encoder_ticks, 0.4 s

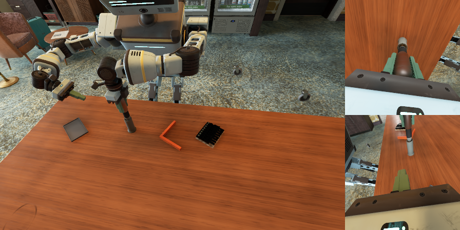R joints 81 77 -54 100 -39 73 -82, 454 -314 166, -2 87 -50, 100 2 0, 0. L joints 129 2 -91 78 -82 91 -17, 506 -59 180, 0 0 -100, -100 5 0, 34. Torso joints 359. Base. Camera 993 296 717, -65 -16 -74, -18 98 -5
2967,2927,1437,3183,1599,2880,1118,0,3513,2068,1016,2932,1117,3084,1854,34,359,0,0,2048

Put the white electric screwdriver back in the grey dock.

2967,2927,1437,3183,1599,2880,1118,0,3506,2069,1011,2935,1111,3077,1855,0,359,0,0,2048
